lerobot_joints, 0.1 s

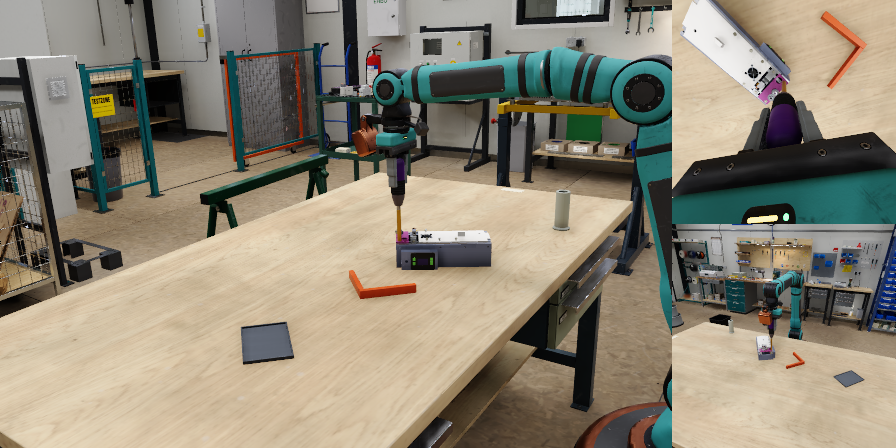R joints 9 11 85 -1 86 2, 754 -115 983, -2 1 -100, 19 98 0, 34. Base. Camera 190 1312 1361, 44 -85 -30, -89 -45 -5
{"j1.pos": 9.2, "j2.pos": 10.6, "j3.pos": 84.7, "j4.pos": -0.9, "j5.pos": 85.9, "j6.pos": 1.8, "grip.pos": 31, "forward.pos": 0.0, "left.pos": 0.0, "turn_left.pos": 0.0}

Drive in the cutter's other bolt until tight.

{"j1.pos": 9.3, "j2.pos": 10.7, "j3.pos": 84.9, "j4.pos": -0.4, "j5.pos": 85.7, "j6.pos": 1.7, "grip.pos": 1, "forward.pos": 0.1, "left.pos": -0.2, "turn_left.pos": 0.0}
